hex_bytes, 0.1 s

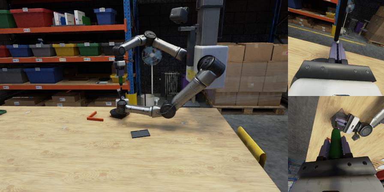R -188 263 1369, 0 100 0, 55 0 -83, 30. L -180 461 1362, -8 0 100, 100 0 8, 3. Base. Camera 583, -1 31 95, 100 3 0

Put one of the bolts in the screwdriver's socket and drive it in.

800800800800800800FED81A7FC802800800800F16800800800
